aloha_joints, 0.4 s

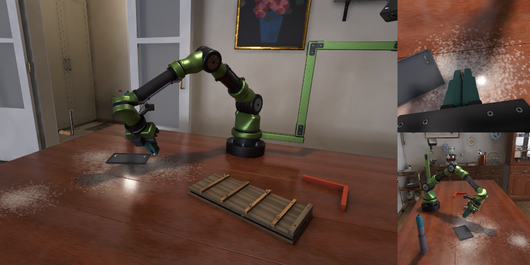R joints 26 52 -19 73 -36 108 -79, 299 -289 65, -58 14 -81, 0 99 17, 6. Camera 1030 119 371, -91 -30 -27, -32 95 3
[0.454, 0.911, -0.326, 1.276, -0.628, 1.884, -1.382, 0.06]

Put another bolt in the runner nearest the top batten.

[0.417, 0.694, -0.196, 1.500, -0.471, 1.790, -1.454, 0.00]
